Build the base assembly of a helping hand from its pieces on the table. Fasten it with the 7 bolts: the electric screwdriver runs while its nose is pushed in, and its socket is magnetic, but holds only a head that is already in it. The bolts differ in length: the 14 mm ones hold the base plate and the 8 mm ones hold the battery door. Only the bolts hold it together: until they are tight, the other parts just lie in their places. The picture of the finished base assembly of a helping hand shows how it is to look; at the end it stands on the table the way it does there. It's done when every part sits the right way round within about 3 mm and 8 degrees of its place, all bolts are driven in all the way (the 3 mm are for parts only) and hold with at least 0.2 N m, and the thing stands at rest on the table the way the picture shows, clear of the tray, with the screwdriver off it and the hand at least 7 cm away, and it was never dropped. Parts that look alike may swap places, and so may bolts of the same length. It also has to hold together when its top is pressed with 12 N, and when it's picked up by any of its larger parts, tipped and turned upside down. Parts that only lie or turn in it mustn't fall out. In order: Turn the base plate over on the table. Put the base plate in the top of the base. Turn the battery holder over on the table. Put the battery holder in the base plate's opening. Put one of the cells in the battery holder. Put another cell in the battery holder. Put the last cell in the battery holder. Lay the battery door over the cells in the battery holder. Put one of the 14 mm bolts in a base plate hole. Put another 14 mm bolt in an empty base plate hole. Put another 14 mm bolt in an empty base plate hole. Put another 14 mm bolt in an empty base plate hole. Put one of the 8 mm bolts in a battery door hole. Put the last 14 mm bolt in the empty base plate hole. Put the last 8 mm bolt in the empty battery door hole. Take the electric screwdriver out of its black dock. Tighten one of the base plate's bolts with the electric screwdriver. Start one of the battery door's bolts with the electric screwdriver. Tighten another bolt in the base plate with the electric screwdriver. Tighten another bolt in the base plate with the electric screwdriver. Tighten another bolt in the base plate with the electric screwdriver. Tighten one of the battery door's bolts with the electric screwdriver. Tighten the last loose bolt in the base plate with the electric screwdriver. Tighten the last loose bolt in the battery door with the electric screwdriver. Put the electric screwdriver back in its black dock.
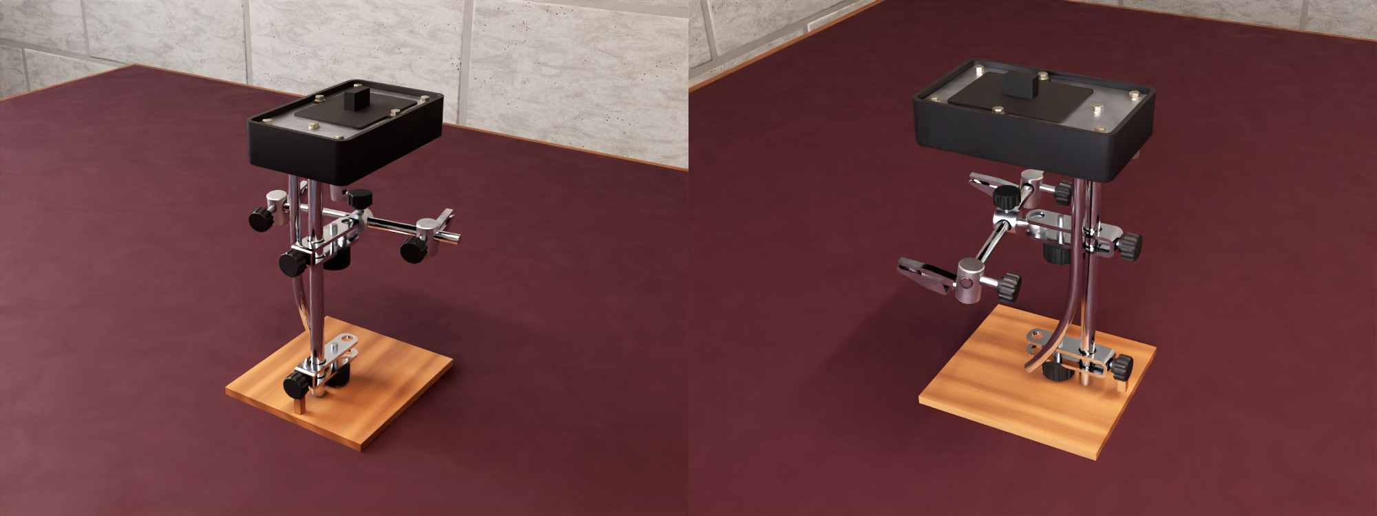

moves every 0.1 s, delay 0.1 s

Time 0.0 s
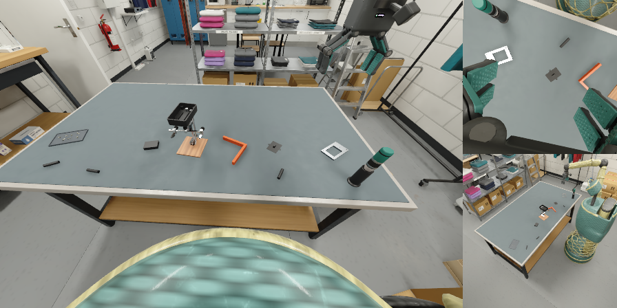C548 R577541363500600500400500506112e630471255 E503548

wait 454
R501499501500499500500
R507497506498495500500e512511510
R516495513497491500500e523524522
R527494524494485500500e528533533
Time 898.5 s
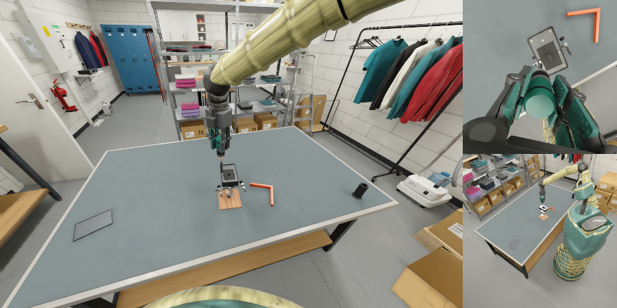C537 R490584378500600501582501443032e564474298 E511536

hold
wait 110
R500501501
R501505502
R501509503
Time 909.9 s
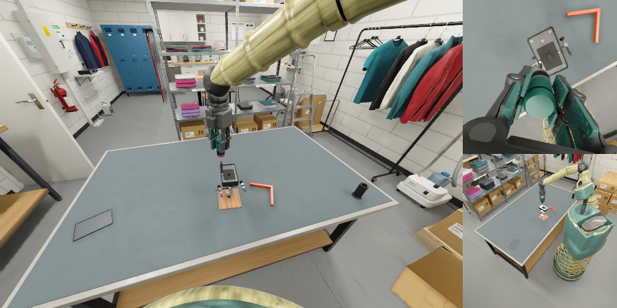C537 R490585379500600501582501443032e564475299 E511536

R500509502
R500505501
R500501500
hold
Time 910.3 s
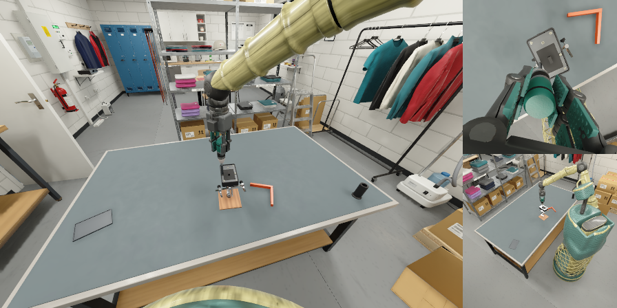C537 R490588380500600501582501443032e563476300 E511536

R501500500
hold
R500499501
R500499501
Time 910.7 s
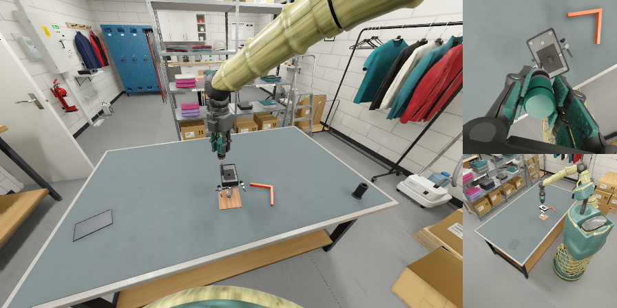C537 R490588380500600501582501443032e563476300 E511536

hold
R500499501
hold
R500500501
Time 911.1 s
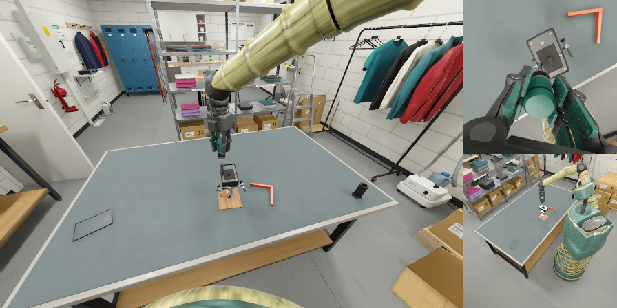C537 R490588380500600500582500443032e563476301 E511536

hold
hold
hold
R500501500
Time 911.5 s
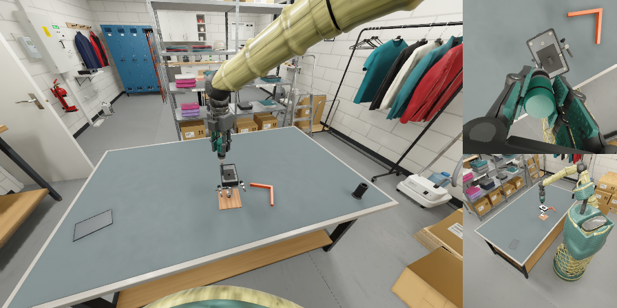C537 R490588380500600500582500443032e563477301 E511536

hold
R500502500
R500503500
R500503499
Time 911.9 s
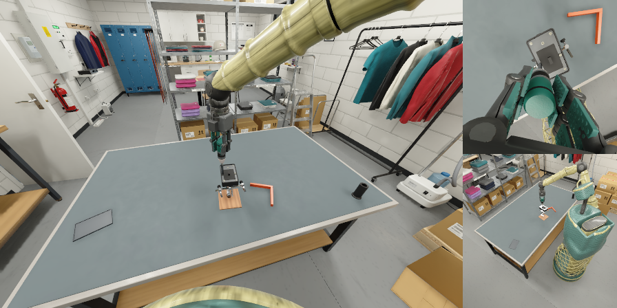C537 R490588380500600501582501443032e563476301 E511536

hold
hold
hold
hold
Re506505506
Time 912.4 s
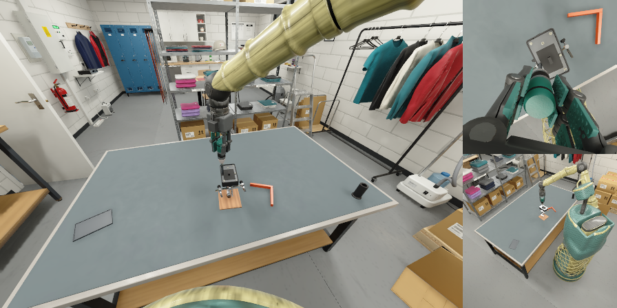C537 R490588380500600501582501443032e563476301 E511536

hold
hold
hold
R499502500
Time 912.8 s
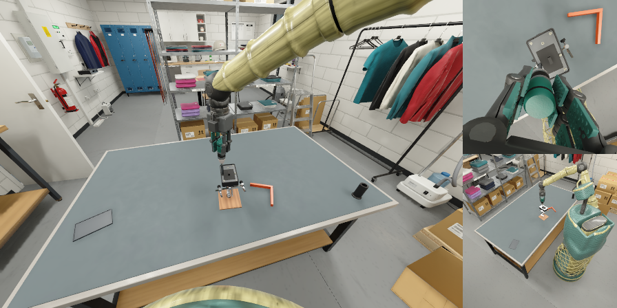C537 R490588380499600501582501443032e565477302 E511536

hold
hold
hold
hold
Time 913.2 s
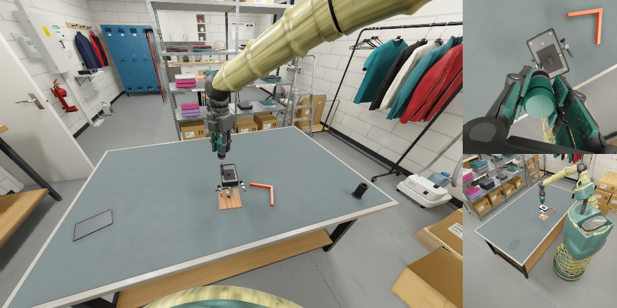C537 R490588380500600501582501443032e565477302 E511536

hold
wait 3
R500503500
R500504500
hold
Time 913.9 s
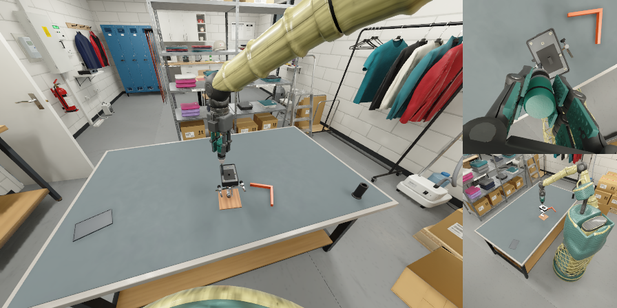C537 R491588380500600501582501443032e565477302 E511536

R499504500
hold
hold
R500504500
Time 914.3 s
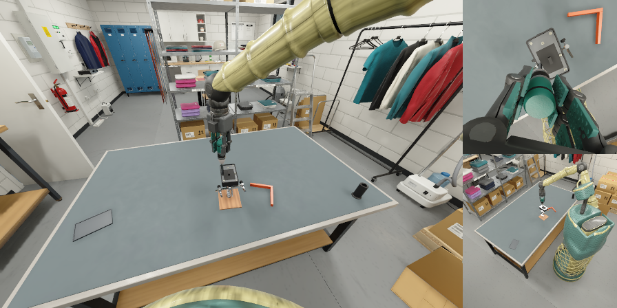C537 R490589380500600501582501443032e565478302 E511536

hold
hold
hold
R499504500
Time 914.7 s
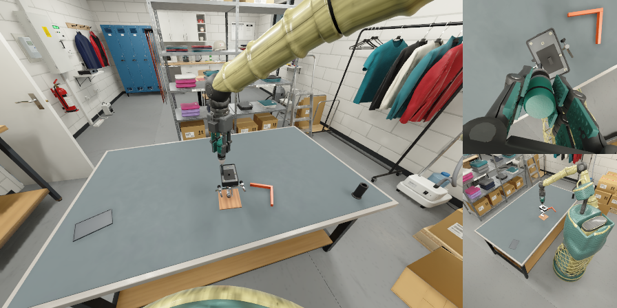C537 R490589380500600501582501443032e565478302 E511536

hold
R500505500
hold
R500504500
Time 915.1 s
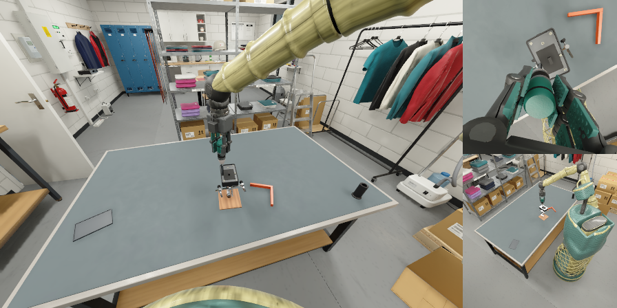C537 R491589380500600501582501443032e565478302 E511536

hold
hold
hold
hold
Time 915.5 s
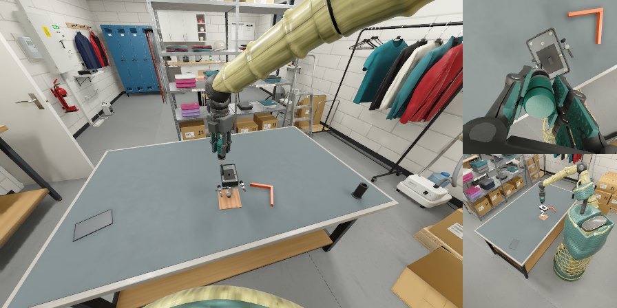C537 R491589380500600501582501443032e565478302 E511536

R500505500
hold
R499504500
hold
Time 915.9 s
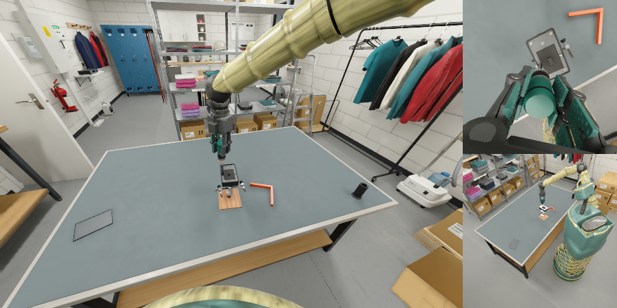C537 R491589380500600501582501443032e565478302 E511536

hold
R500505500
hold
R500504500
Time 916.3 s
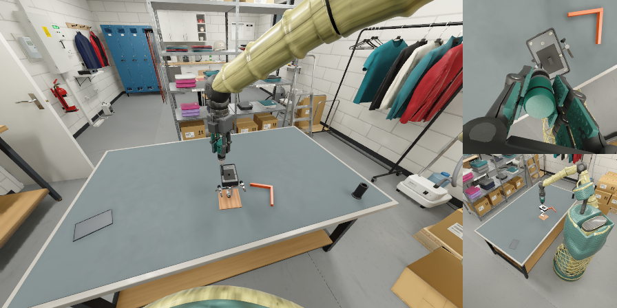C537 R491590380500600501582501443032e565478303 E511536

hold
hold
hold
hold
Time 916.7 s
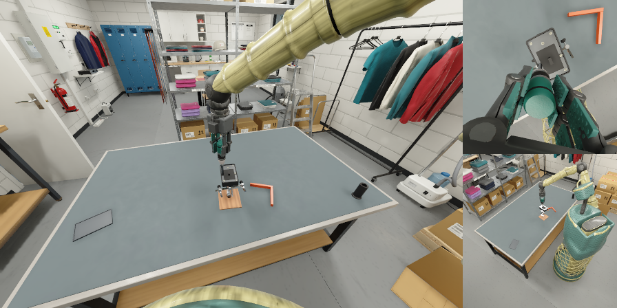C537 R491590380500600501582501443032e565478303 E511536

hold
hold
hold
hold
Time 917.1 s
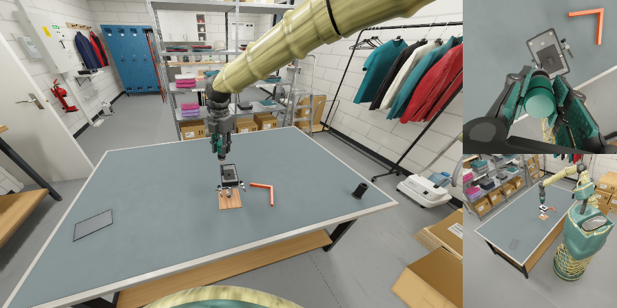C537 R491590380500600501582501443032e565478303 E511536

hold
hold
hold
hold
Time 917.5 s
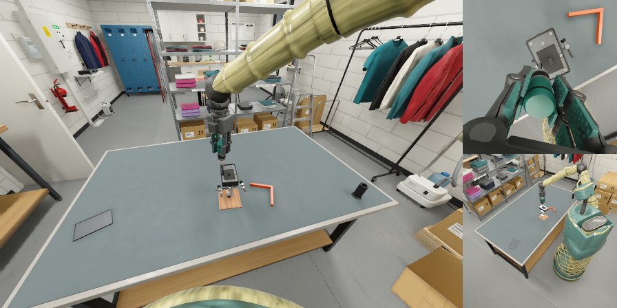C537 R491590380500600501582501443032e565478303 E511536

hold
hold
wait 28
R499501500
R499496500
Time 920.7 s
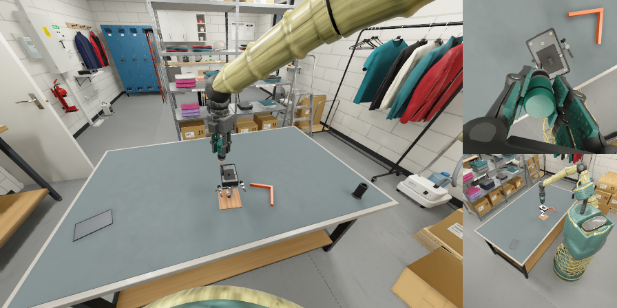C537 R491590380500600501582501443032e565478303 E511536

R500491499
R500486499
R501484492
R502491479
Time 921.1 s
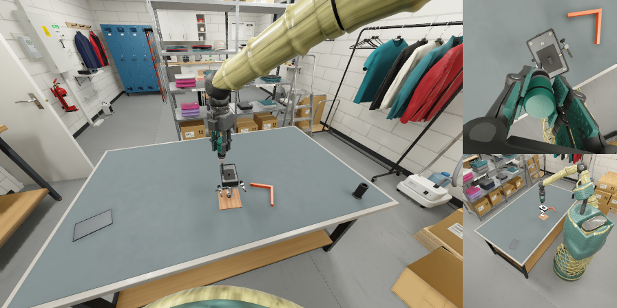C537 R491585380500600501582501443032e566476299 E511536

R502497473
R502499475
R502499483
R501499492
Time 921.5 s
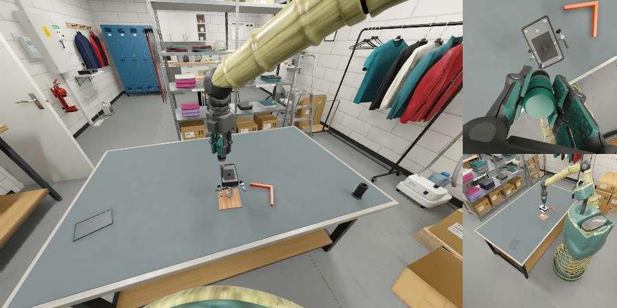C537 R491584370500600502582501443032e568472294 E511536

hold
hold
hold
Re503502503
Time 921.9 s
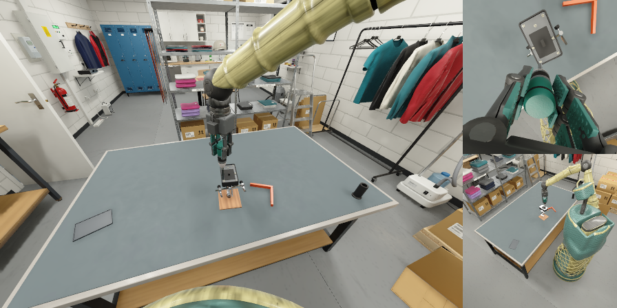C537 R492584368500600501582501443032e568471293 E511536

hold
hold
hold
hold
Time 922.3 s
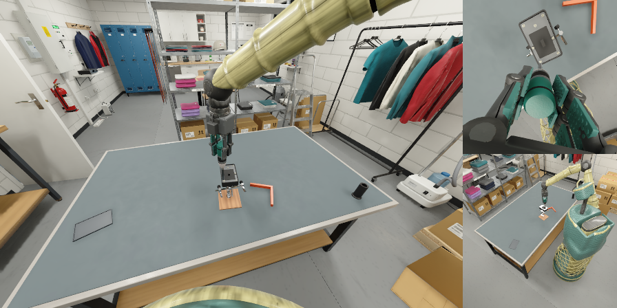C537 R492584368500600501582501443032e569472294 E511536

hold
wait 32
R500501501
R502504503
R503506504
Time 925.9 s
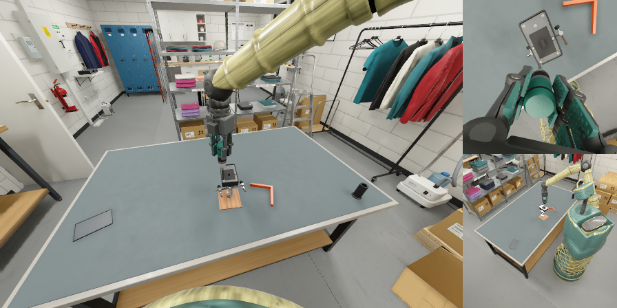C537 R492585369500600501582501443032e569472294 E511536

R502506503
R500505501
hold
hold
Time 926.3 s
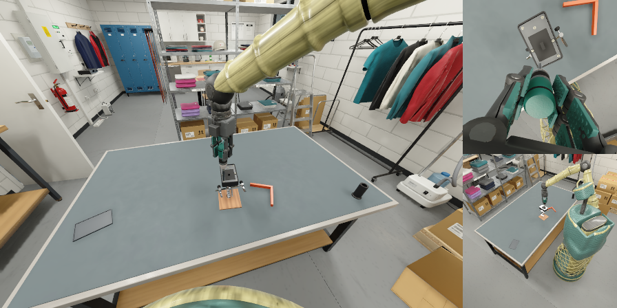C537 R492587370500600501582501443032e569473296 E511536

hold
R500501500
hold
hold
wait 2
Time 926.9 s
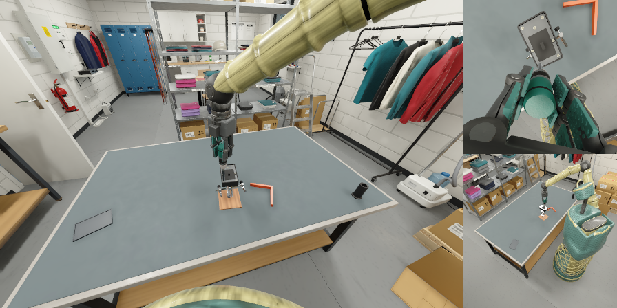C537 R492587370500600501582501443032e569473296 E511536

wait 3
R500502499
R500503499
R500504499
hold
R500504500
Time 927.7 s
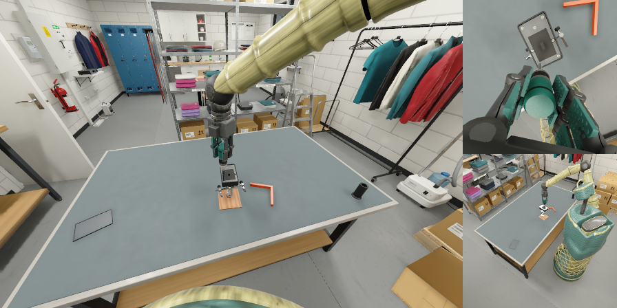C537 R492588370500600501582501443032e569473296 E511536

hold
R500504500
hold
R500504500
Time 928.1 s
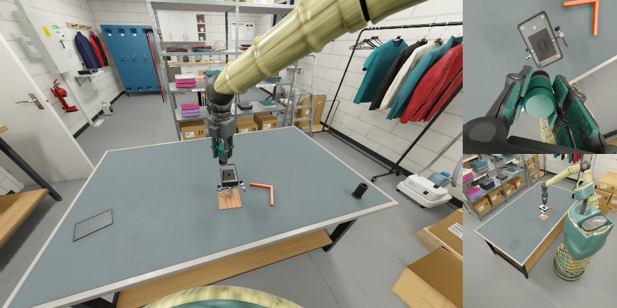C537 R492588370500600501582501443032e569473296 E511536

R500504500
hold
R500504500
hold
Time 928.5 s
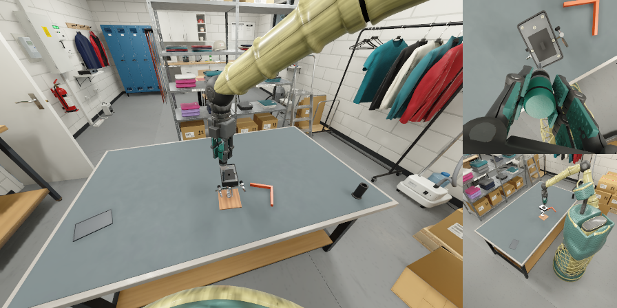C537 R492589370500600502582501443032e569473296 E511536

R500504500
hold
hold
R500504500
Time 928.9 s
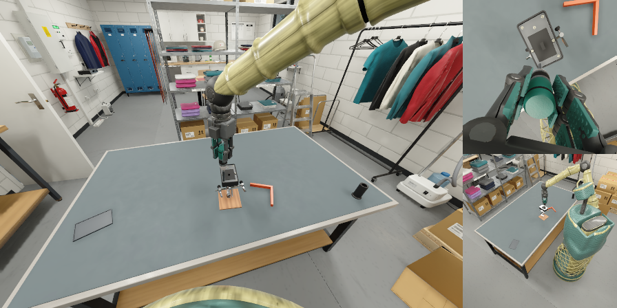C537 R492589370500600501582501443032e569474296 E511536

hold
hold
hold
R500504499
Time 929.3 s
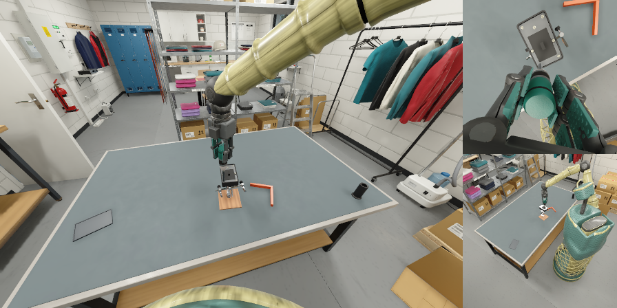C537 R492589370500600501582501443032e569474296 E511536

hold
hold
R500504500
hold
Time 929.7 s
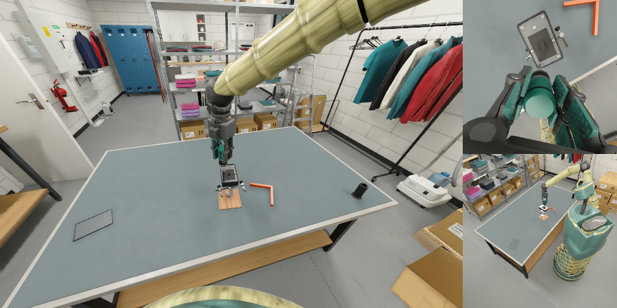C537 R492589370500600501582501443032e569474296 E511536

hold
R500504500
hold
hold
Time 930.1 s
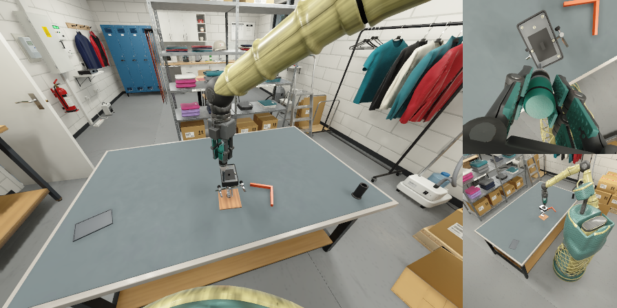C537 R492589370500600501582501443032e569474296 E511536

R500504500
hold
hold
R500504500
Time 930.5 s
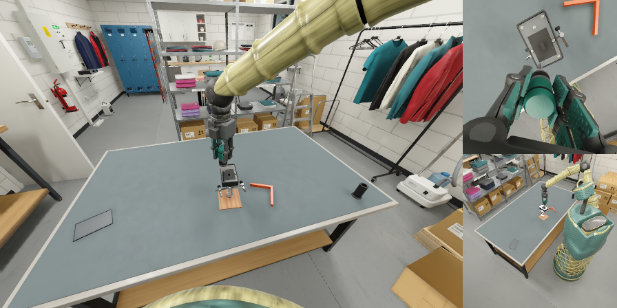C537 R492589370500600501582501443032e569474297 E511536

hold
hold
R500504499
hold
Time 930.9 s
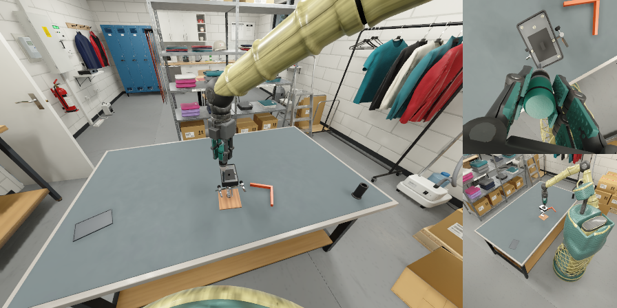C537 R492590370500600501582501443032e569474297 E511536

R500504500
hold
hold
hold
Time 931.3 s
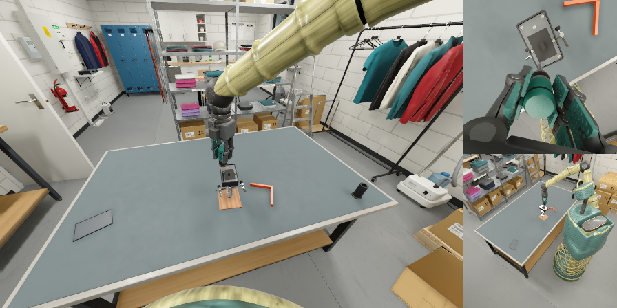C537 R492590370500600501582501443032e569474297 E511536

R500504499
hold
hold
R500504500
